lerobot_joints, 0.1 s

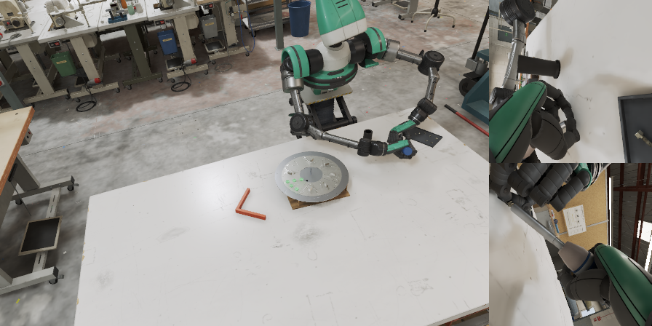R joints 59 11 -43 66 104 -37 -107, 678 97 47, 62 53 -58, -18 82 55, 0, tips 35 64 103, 20 37 69, 5 35 69, -9 31 65, -21 30 63. L joints 79 56 -78 100 112 -50 -101, 541 113 1, 47 -25 -85, 46 89 0, 0, tips 19 -39 106, 20 -52 108, 6 -45 63, -10 -42 56, -22 -42 51. Torso joints 149. Base. Camera 1562 -770 1064, -75 12 -66, 26 96 -13
{"right_j1.pos": 59.0, "right_j2.pos": 11.0, "right_j3.pos": -43.0, "right_j4.pos": 66.2, "right_j5.pos": 104.3, "right_j6.pos": -36.7, "right_j7.pos": -106.8, "right_grip.pos": 0, "right_thumb_x.pos": 35.5, "right_thumb_y.pos": 63.9, "right_thumb_z.pos": 102.5, "right_index_x.pos": 19.9, "right_index_y.pos": 36.9, "right_index_z.pos": 69.1, "right_middle_x.pos": 5.3, "right_middle_y.pos": 35.2, "right_middle_z.pos": 69.3, "right_ring_x.pos": -9.0, "right_ring_y.pos": 31.2, "right_ring_z.pos": 65.0, "right_little_x.pos": -21.1, "right_little_y.pos": 29.9, "right_little_z.pos": 62.8, "left_j1.pos": 78.8, "left_j2.pos": 56.3, "left_j3.pos": -77.6, "left_j4.pos": 99.9, "left_j5.pos": 112.1, "left_j6.pos": -50.0, "left_j7.pos": -101.2, "left_grip.pos": 0, "left_thumb_x.pos": 18.8, "left_thumb_y.pos": -39.3, "left_thumb_z.pos": 106.0, "left_index_x.pos": 19.8, "left_index_y.pos": -51.9, "left_index_z.pos": 107.7, "left_middle_x.pos": 6.3, "left_middle_y.pos": -44.8, "left_middle_z.pos": 62.7, "left_ring_x.pos": -10.4, "left_ring_y.pos": -42.5, "left_ring_z.pos": 56.0, "left_little_x.pos": -21.7, "left_little_y.pos": -42.0, "left_little_z.pos": 51.1, "t1.pos": 149.4, "forward.pos": 0.0, "left.pos": 0.0, "turn_left.pos": 0.0}

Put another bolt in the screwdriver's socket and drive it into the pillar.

{"right_j1.pos": 59.1, "right_j2.pos": 11.3, "right_j3.pos": -43.5, "right_j4.pos": 66.6, "right_j5.pos": 103.8, "right_j6.pos": -36.4, "right_j7.pos": -105.9, "right_grip.pos": 0, "right_thumb_x.pos": 34.2, "right_thumb_y.pos": 65.9, "right_thumb_z.pos": 101.7, "right_index_x.pos": 21.3, "right_index_y.pos": 44.8, "right_index_z.pos": 57.1, "right_middle_x.pos": 4.9, "right_middle_y.pos": 43.1, "right_middle_z.pos": 58.4, "right_ring_x.pos": -10.0, "right_ring_y.pos": 40.2, "right_ring_z.pos": 52.2, "right_little_x.pos": -21.4, "right_little_y.pos": 38.7, "right_little_z.pos": 47.3, "left_j1.pos": 78.7, "left_j2.pos": 56.3, "left_j3.pos": -77.6, "left_j4.pos": 99.9, "left_j5.pos": 112.0, "left_j6.pos": -49.9, "left_j7.pos": -101.3, "left_grip.pos": 0, "left_thumb_x.pos": 19.5, "left_thumb_y.pos": -44.3, "left_thumb_z.pos": 103.9, "left_index_x.pos": 20.4, "left_index_y.pos": -46.9, "left_index_z.pos": 104.8, "left_middle_x.pos": 6.3, "left_middle_y.pos": -44.0, "left_middle_z.pos": 63.3, "left_ring_x.pos": -10.7, "left_ring_y.pos": -42.6, "left_ring_z.pos": 56.0, "left_little_x.pos": -21.3, "left_little_y.pos": -42.0, "left_little_z.pos": 51.1, "t1.pos": 149.4, "forward.pos": 0.0, "left.pos": 0.0, "turn_left.pos": 0.0}
